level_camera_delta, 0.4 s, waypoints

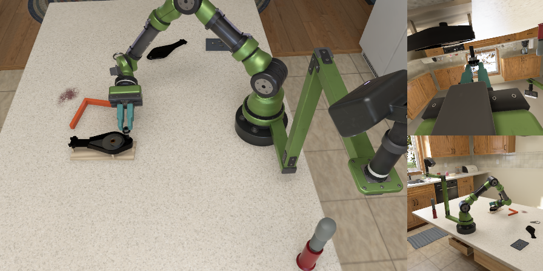R -229 777 690, 7 26 -96, 100 0 7, 16. Camera 891, 0 77 64, 100 0 0

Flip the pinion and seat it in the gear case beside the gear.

R465502496500500500484
